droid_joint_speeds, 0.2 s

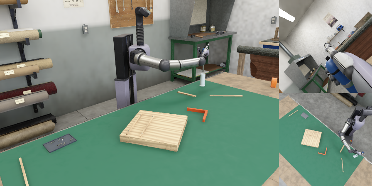R joints 82 25 97 68 10 -47 -8, 552 111 310, -57 79 22, 82 56 9, 0, tips 57 79 66, 18 38 77, 4 30 71, -9 30 68. Torso joints 669. Base. Camera 744 -1768 654, -35 86 -37, 93 36 -4

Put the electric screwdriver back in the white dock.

[0.00, 0.00, 0.00, 0.00, 0.00, 0.00, 0.00, 1.00, 0.000, 0.000, 0.000, 0.000, 0.000, 0.000, 0.000, 0.000, 0.000, 0.000, 0.000, 0.000, 0.000, 0.000, 0.000, 0.00]
